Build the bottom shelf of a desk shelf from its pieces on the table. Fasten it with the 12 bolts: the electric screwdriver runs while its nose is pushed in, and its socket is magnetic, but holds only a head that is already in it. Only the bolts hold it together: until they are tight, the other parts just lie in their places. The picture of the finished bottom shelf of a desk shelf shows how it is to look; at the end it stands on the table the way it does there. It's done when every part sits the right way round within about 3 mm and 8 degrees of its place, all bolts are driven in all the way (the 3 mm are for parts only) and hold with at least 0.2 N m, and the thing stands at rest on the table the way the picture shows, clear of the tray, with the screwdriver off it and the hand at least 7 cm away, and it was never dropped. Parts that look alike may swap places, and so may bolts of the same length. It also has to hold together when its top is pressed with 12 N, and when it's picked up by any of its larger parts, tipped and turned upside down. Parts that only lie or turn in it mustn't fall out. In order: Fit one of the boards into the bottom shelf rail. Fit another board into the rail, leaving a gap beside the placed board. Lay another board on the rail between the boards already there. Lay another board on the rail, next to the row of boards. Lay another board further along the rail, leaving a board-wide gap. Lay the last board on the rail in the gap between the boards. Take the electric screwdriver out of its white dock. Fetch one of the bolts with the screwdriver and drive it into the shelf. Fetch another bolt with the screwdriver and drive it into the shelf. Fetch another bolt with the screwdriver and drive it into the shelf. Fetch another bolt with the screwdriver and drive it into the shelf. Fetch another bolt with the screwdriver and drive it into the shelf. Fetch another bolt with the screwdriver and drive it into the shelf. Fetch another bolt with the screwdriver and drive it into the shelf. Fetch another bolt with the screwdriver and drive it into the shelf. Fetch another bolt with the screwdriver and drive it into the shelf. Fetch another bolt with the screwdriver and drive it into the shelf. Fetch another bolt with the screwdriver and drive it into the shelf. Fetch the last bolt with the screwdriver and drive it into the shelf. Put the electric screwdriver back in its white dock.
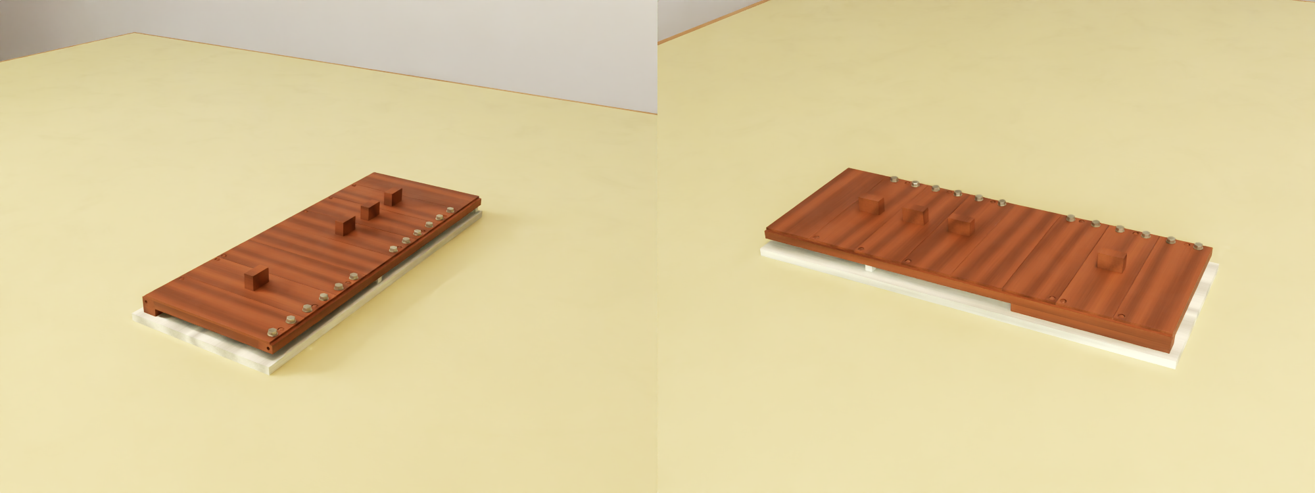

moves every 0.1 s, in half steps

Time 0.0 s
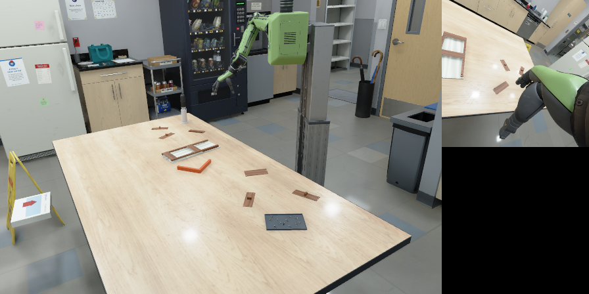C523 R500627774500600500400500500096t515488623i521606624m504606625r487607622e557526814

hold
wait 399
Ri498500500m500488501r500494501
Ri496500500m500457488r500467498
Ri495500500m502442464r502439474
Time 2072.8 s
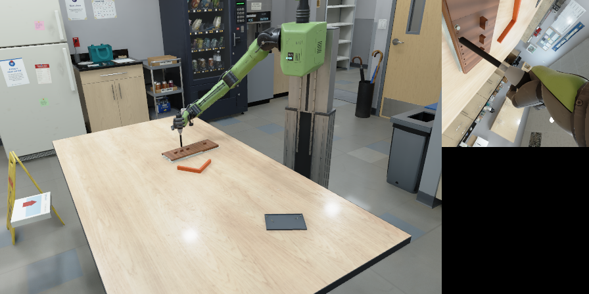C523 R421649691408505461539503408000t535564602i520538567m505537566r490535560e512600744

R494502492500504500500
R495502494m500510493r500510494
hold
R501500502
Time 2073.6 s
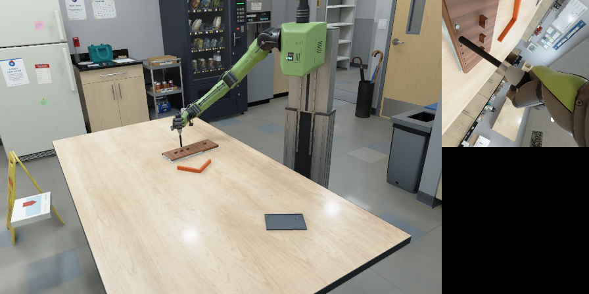C523 R421649691408505462538503408000t535564602i520538567m505537567r490535560e512600744

hold
hold
hold
hold
hold
hold
hold
hold
hold
hold
hold
hold
Rr500509493
Ri501506490
hold
hold
Rm501510492
hold
hold
hold
hold
Rm499510493r499509493
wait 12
Ri500507491r499510494
hold
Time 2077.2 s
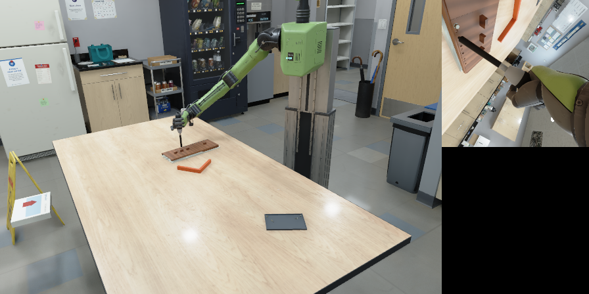C523 R421649691408505462538503408000t535564602i520538567m505537566r491535560e512600744

hold
hold
hold
hold
Ri501506491
Rr499509493
hold
hold
hold
hold
Rm501510492
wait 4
Rm500510493
hold
hold
hold
Rm499510492
hold
hold
Ri501506490
hold
hold
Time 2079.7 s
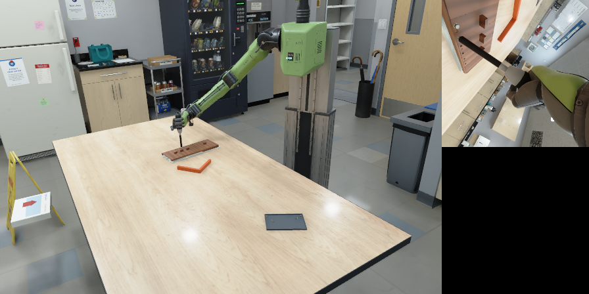C523 R421649691408505462538503408000t535564602i520538567m505537567r490535560e512600744

Rm500510493
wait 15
Ri501506491
hold
R500504500501500502500
R498506501501502502500
R498508501
R498508501
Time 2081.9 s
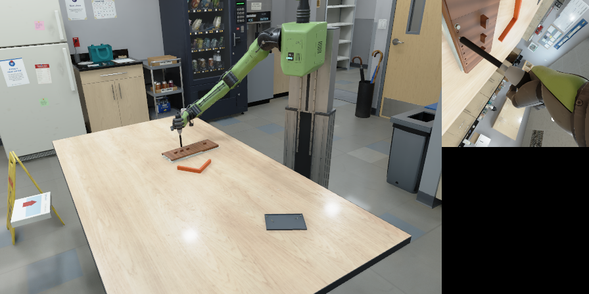C523 R420650691407505463537503407000t535564602i520538567m505537567r490535560e512600743

Rm501510493
R498506501500502503500
R500504500500502503500
Ri500507491
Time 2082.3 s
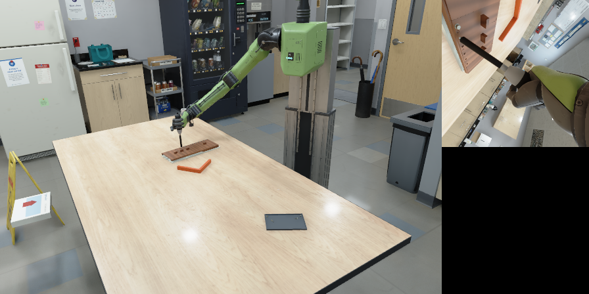C523 R420650691407506464536503407000t535564602i520538567m506537567r490535560e512601743

R501506502
Rm500510493
R500506500
hold
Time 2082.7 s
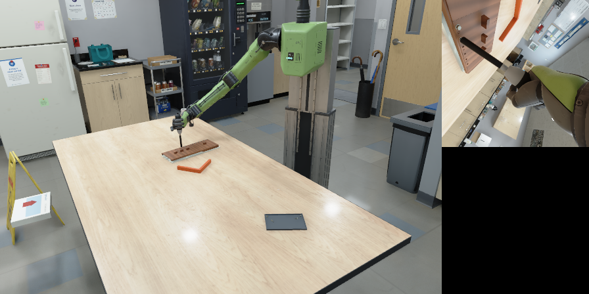C523 R420650691407506464536503407000t535565602i520538567m506537567r490535560e512601743

Rm499510492r500509493
hold
hold
R500506500
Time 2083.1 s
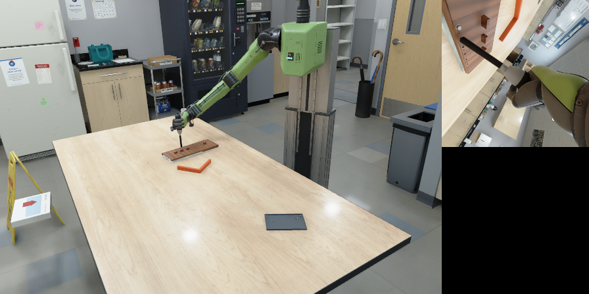C523 R420650691407506464536503407000t535565602i520538567m505537567r491535560e512601743

hold
Ri501506491
hold
R501506502
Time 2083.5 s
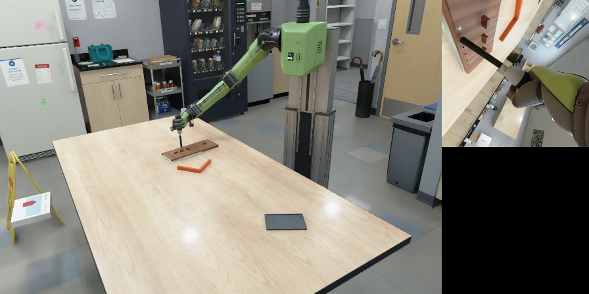C523 R420651691407506464536503407000t535564602i520538567m505537566r491535560e512601743

R501506502500500503500
R500506500
Rm501510493
R498506501
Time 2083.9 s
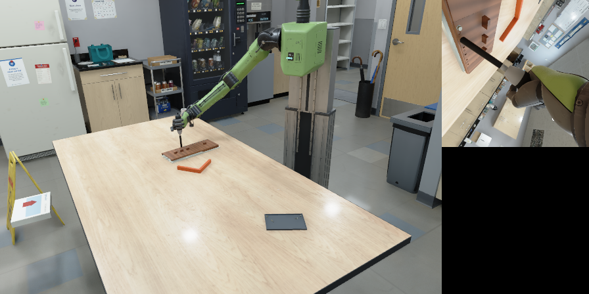C523 R420651691407506464536503407000t535564602i520538567m506537567r491535560e513601742

Rr499509493
hold
R500506500
hold
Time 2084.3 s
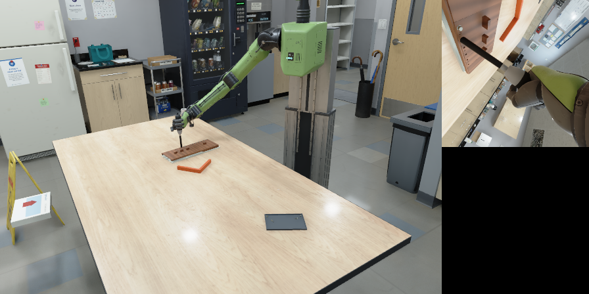C523 R420651691407506465536503407000t535564602i520538567m506537567r490535560e513601742

hold
R500506500m499510492
hold
hold
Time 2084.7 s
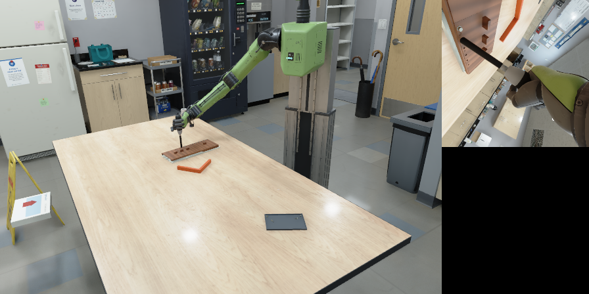C523 R421651691407505464536503407000t535564602i520538568m505537567r490535561e513601742

R498506501
hold
hold
hold
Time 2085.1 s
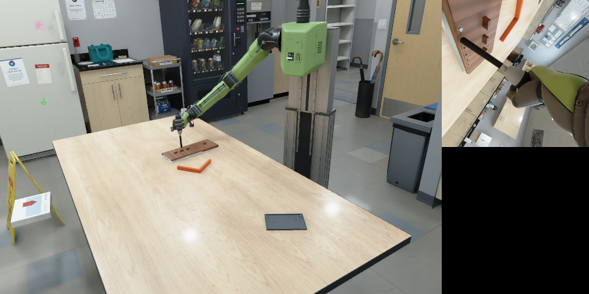C523 R421651691407505464536503407000t535564602i520538567m505537567r490535560e513601742

hold
hold
hold
hold
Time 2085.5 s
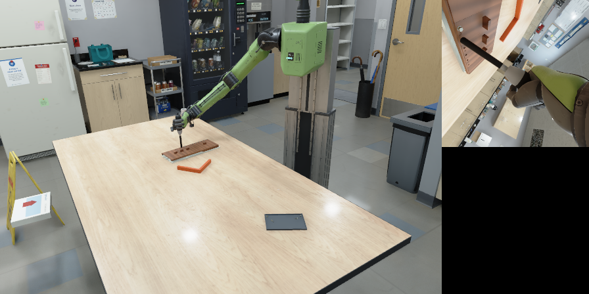C523 R420651691407505465536503407000t535564602i520538567m506537567r490535560e513601742

Rm501510493
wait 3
Ri501506490
hold
R500502500
R500500500
R500498500500498503500m499510492
R502496499500496503500
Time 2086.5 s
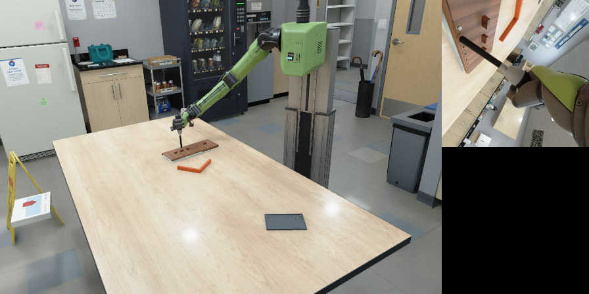C523 R420651691407505464536503407000t535564602i520538567m506537567r490535560e512601743

R507498492506496505500
R511498481516496511500m500510493
R516498475521496514500
R519500472524496514500
